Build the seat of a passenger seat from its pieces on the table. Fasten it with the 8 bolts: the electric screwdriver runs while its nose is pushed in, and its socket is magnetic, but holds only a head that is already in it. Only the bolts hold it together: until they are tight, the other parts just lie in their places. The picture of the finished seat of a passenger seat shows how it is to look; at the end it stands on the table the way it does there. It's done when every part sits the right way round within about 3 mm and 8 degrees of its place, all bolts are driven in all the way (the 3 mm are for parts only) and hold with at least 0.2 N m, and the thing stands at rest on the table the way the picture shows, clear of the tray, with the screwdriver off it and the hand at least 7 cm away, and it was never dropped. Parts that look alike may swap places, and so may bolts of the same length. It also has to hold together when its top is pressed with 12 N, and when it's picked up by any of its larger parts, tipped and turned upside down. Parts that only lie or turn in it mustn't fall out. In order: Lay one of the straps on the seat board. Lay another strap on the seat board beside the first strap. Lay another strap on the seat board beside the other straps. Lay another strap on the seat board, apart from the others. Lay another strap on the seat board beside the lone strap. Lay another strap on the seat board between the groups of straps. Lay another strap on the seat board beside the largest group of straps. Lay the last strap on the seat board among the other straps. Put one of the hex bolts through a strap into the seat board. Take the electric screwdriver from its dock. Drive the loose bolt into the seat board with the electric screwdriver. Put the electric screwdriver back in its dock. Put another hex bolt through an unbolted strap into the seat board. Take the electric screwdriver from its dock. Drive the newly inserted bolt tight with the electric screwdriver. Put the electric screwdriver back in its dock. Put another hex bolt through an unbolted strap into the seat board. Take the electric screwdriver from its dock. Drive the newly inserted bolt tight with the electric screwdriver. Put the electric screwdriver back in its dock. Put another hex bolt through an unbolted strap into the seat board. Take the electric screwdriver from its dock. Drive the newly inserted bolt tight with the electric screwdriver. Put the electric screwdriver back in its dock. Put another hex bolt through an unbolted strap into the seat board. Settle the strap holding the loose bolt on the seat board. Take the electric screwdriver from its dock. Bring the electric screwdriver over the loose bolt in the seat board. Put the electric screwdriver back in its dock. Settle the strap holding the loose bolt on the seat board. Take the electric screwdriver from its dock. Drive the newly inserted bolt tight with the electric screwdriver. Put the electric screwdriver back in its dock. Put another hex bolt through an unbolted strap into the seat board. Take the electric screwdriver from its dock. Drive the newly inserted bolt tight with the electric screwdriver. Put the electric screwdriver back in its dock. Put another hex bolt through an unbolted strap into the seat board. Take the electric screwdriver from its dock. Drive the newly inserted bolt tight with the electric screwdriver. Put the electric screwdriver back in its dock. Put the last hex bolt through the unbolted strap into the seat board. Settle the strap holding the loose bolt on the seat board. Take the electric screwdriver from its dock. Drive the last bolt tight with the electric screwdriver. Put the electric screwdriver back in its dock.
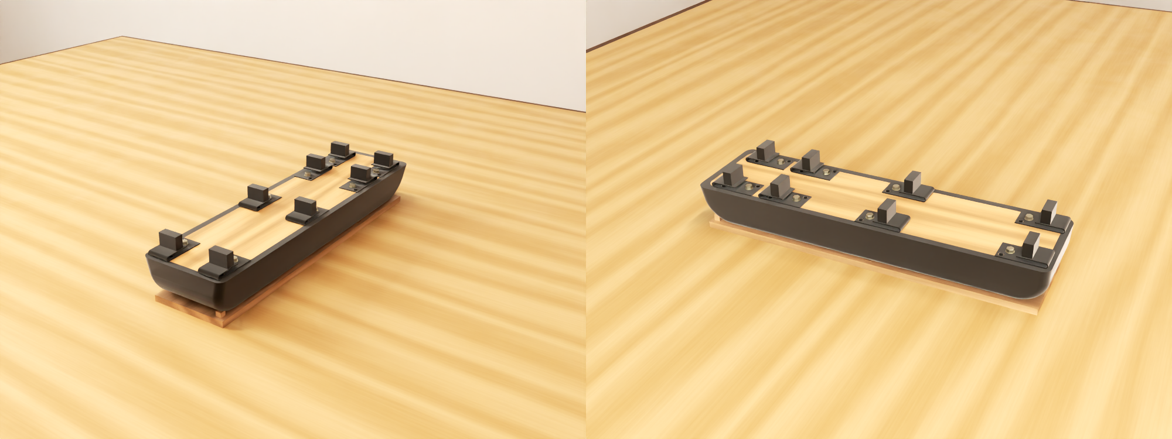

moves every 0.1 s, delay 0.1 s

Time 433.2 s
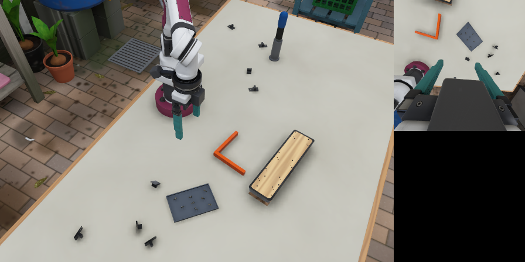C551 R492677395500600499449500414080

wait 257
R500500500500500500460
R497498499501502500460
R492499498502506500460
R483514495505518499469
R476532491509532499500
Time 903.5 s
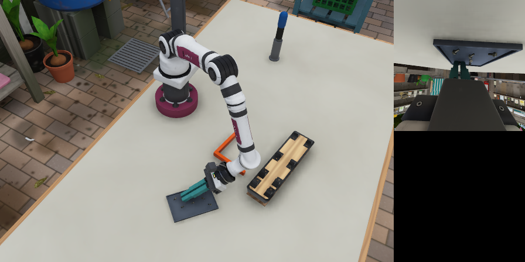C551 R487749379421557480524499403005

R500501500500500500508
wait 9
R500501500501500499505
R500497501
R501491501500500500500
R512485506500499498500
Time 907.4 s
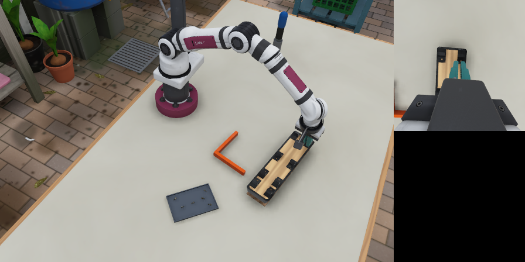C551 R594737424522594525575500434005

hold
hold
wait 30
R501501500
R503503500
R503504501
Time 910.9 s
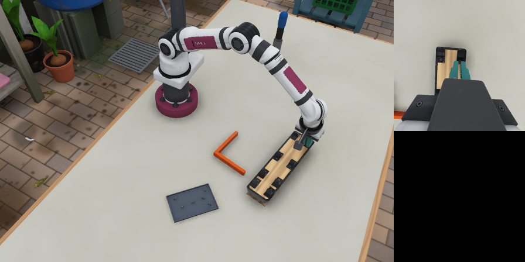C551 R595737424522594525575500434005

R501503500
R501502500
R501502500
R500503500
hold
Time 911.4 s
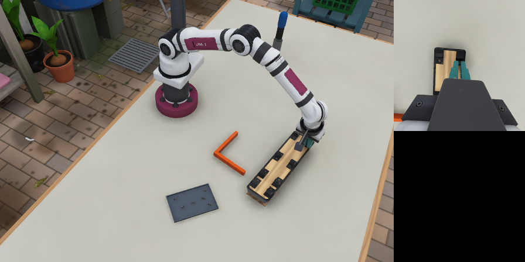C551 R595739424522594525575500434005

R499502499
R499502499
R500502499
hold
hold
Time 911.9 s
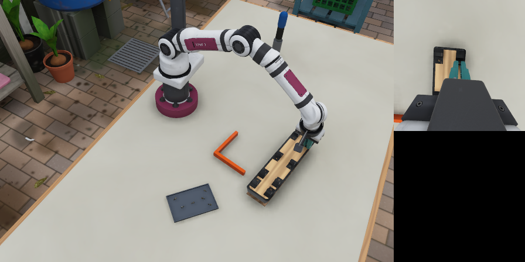C551 R595739424522594525575500434005

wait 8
R500502500
R501502501
hold
R501501501
hold
hold
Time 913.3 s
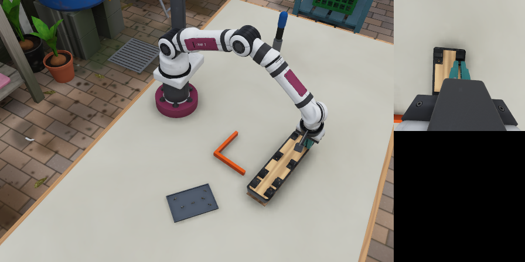C551 R595739424522594525575500434005

R500502501
R499502501
hold
R498501501
R498502500
R498502500
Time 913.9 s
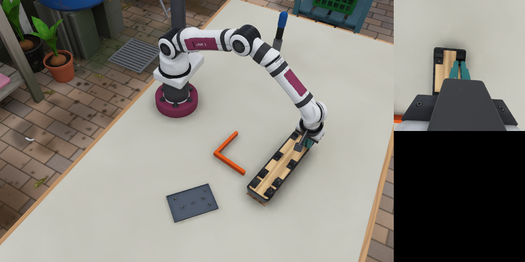C551 R595739424523594525575499434005

hold
hold
hold
R499502500
hold
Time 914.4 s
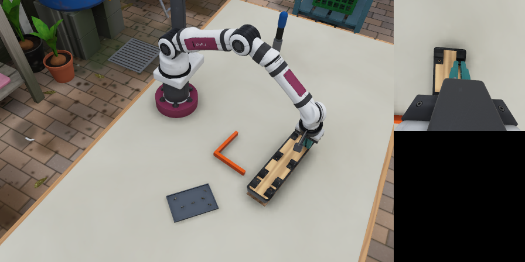C551 R595740424523594525575499434005

hold
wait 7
R499502500500500501509
hold
R500501500
R500501500500500500509
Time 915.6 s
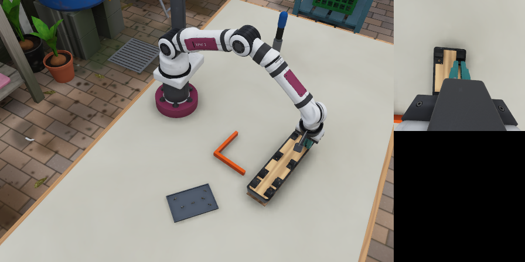C551 R595740424522594525575500434006

hold
hold
hold
hold
R500501500500500500514
R500501501500500500505
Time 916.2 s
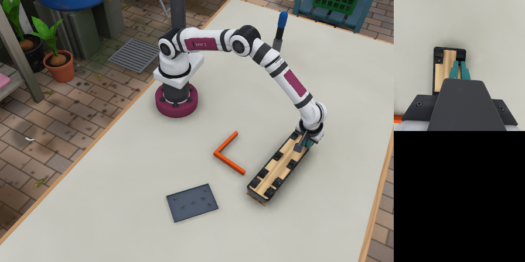C551 R595740424522594525575500434019

R500500501500500500497
hold
R500499500500500500497
R500498499
R499495499
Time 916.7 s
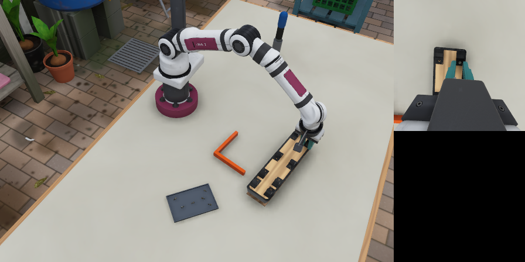C551 R595739424522594525575500434016

R499491499
R499490500500500500515
R499492500500500500508
R499496499
R500498499
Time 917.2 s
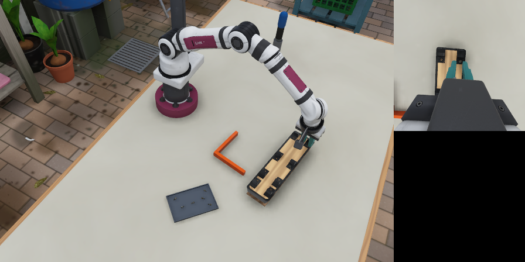C551 R594735424523594525575499434020

hold
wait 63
R500499501500500500535
R499495504
R498489510
R496483524499500500500
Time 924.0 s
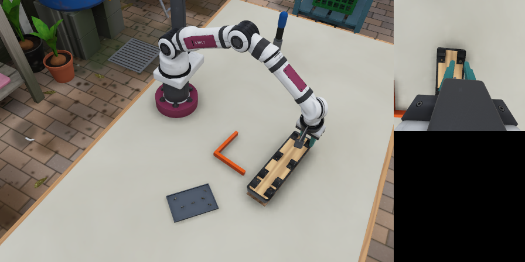C551 R594734425523594525575499434037

R493480537499500499500
R492481545499500498500
R493484549500501498500
R493488550500501497500
R493490550501500497500
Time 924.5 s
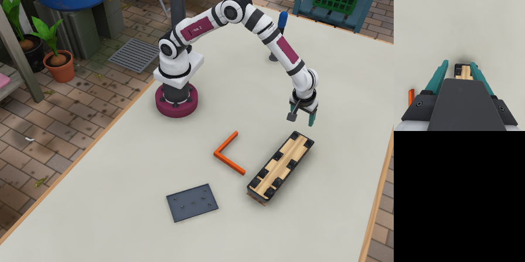C551 R591724449528594521574494433055

R493490551502500497500
R492489552502500497500
R492490551503500496500
R493490550504500496500
R493491550504500496500
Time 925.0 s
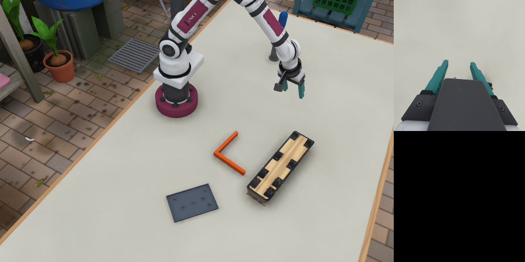C551 R587718477535591523572490432055

R493492552505500496500
R494495552506499496500
R495497552506499497500
R494497553507499497500
R494497553507499497500
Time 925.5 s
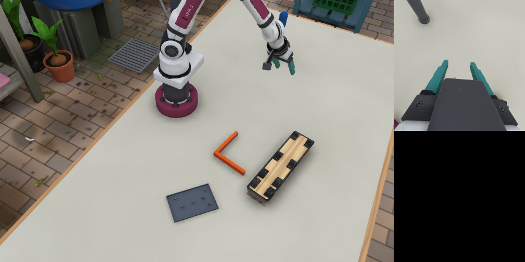C551 R584716502540586530572490431055

R495497552508499497500
R496497552508499498500
R498497552508498498500
R501498552508498498500
R503501553508499499500
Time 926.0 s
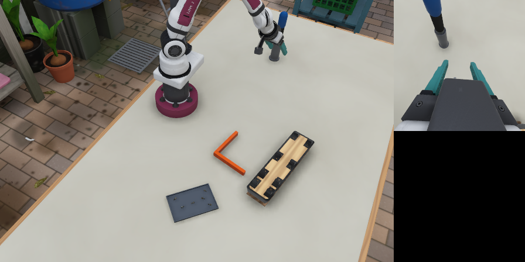C551 R583715533544579542572496431055

R504505553506499499500
R510508549504498499500
R516510542503499500500
R517510532
R515508521
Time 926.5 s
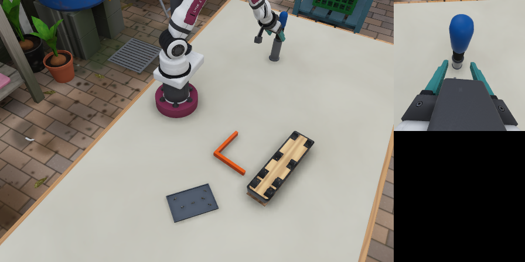C551 R588719556544577546573500432055

R511505513
R507502507
hold
hold
hold
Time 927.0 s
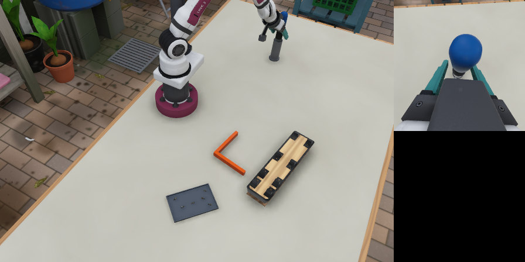C551 R592721560544577547573500432055

hold
hold
R500500500500500499460
R500500500500500500460
R500500500500500500460
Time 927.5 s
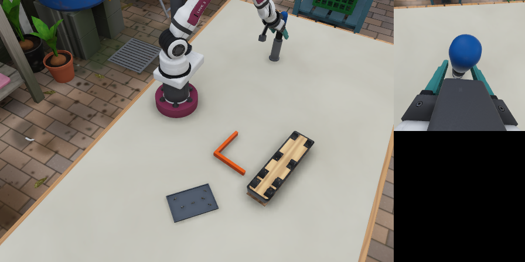C551 R592721560544576547573500432048

R500500500500500500460
R500500500500500500466
hold
hold
hold
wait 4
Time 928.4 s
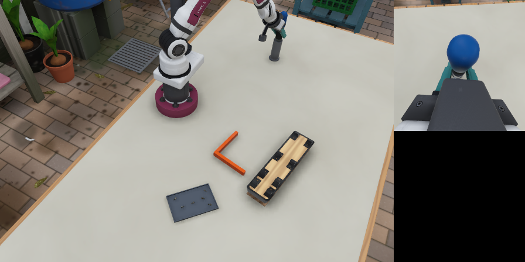C551 R592721560545576547573499432029

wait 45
R500494501
R500485500
R501475500
R501468501
R501462501
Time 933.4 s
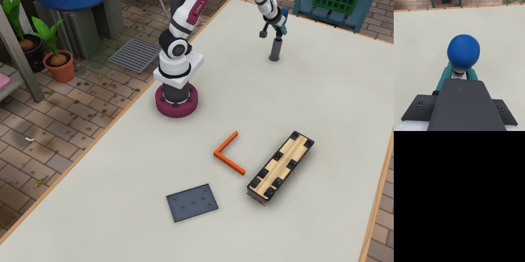C551 R592711561544576547573500432029

R501459500
R502460493
R503464483
R505474471
R506487459499501501500
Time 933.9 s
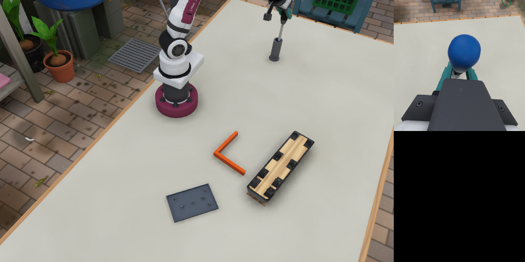C551 R593693555544576547573500432029

R506495451498503502500
R505499449497504502500
R506501447496504502500
R508502445496504503500
R508502446497504503500
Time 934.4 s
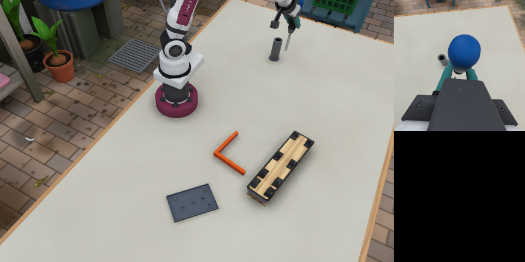C551 R596691528544580542569500428029

R508502448498504503500
R508501448498504503500
R507500448498504503500
R506501448498504502500
R506502448499504502500
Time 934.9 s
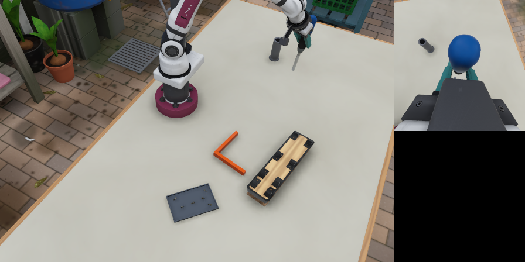C551 R599692499542583536564502423029

R506502448499504502500
R507503448500504502500
R507504449500504502500
R507504449500504502500
R506503450501503501500
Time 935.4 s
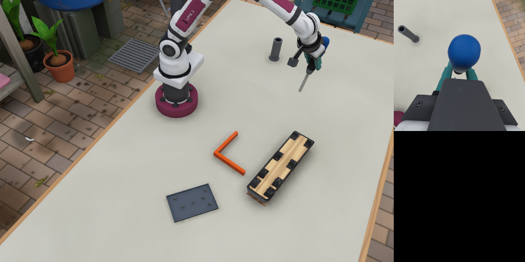C551 R602694468540585534558505419029

R505503450501503500500
R505504450501504500500
R506506449501504501500
R506508450501503500500
R504510453501503499500
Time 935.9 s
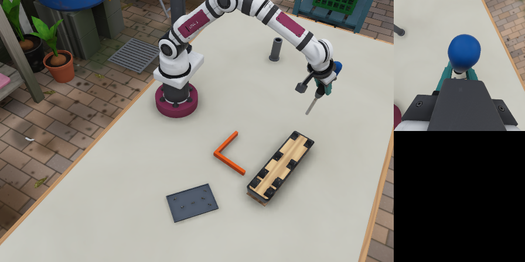C551 R604697443539586534553508416029

R503512460501502499500
R502513470501502499500
R502512481
R501509490
R500505496
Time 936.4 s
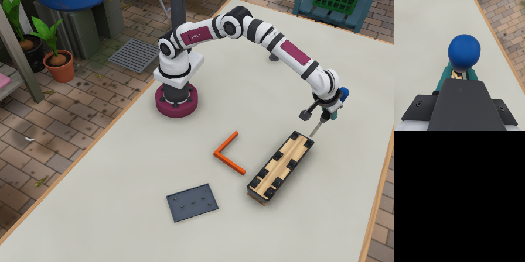C551 R605704426541585534550510414029

hold
hold
R501499500
hold
hold
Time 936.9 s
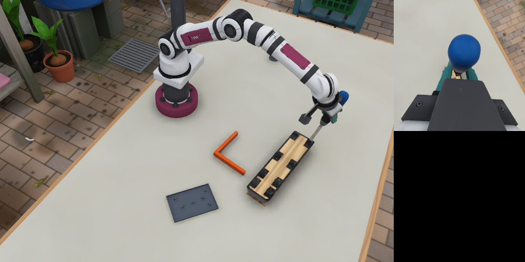C551 R605704426541585534551509414029

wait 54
R499501500
R499503500
R499504499
R499504499
R499504499
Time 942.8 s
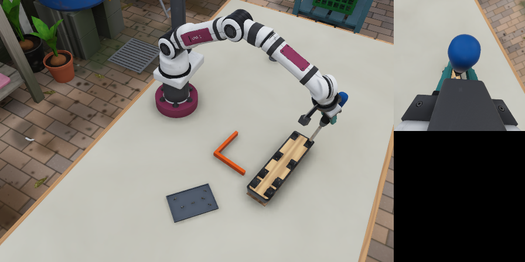C551 R605706426541585534551509414029

R499505499
R498505500
R498505500
R499504499
R499503500
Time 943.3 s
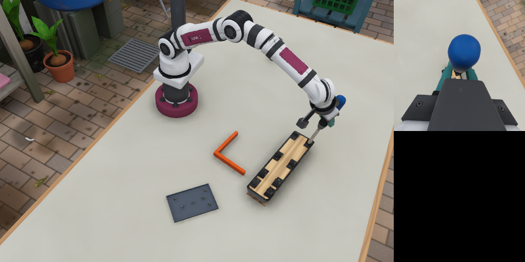C551 R604709426541585534551509414029

R500502500
R500501500
R499501500
R499501500
R499502500
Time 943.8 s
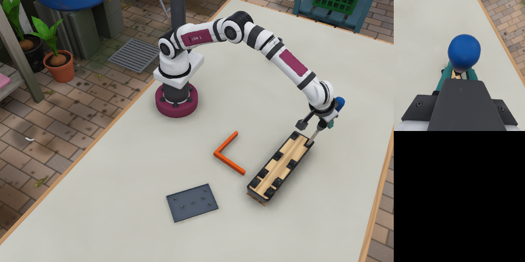C551 R604711426541585534551509414029

R499502500
R499502500
R499503500
R499503500
R499503500
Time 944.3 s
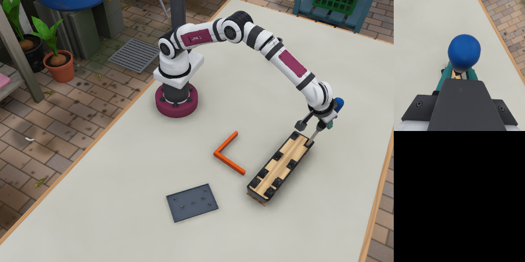C551 R603711426542584534551509414029

R500504500
hold
R500503500
hold
R500502500
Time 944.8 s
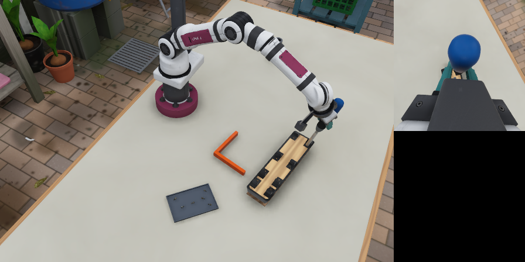C551 R603712426541585534551510414029

hold
R500502500
hold
R499502500
R498502500
R496502500500500499500
R494502500500500498500
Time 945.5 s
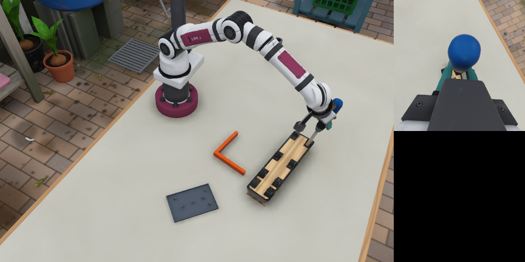C551 R603712426543584534550509414029

R493502501500500498500
R494502501500500498500
R494502501500500498500
R494502502499499497500
R494502502499499497500
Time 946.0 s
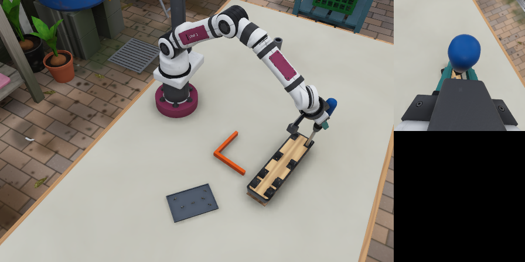C551 R600711426551580533551503414029

R494501501500500497500
R495502500500500497500
R496502500500500498500
R498502501500500499500
hold
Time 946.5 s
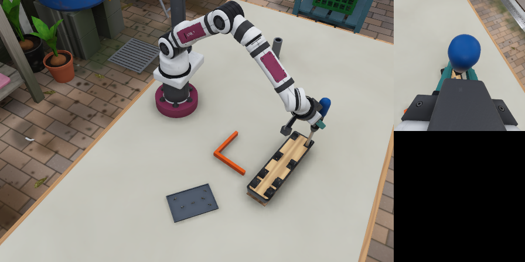C551 R598711426556576533551500414029

R500503501500499500500
hold
hold
R500503500
hold
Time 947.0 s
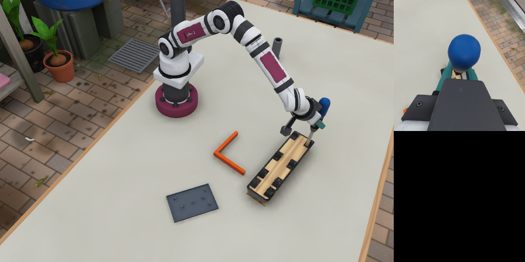C551 R598711426556576533551500414029

hold
hold
hold
hold
R501503501
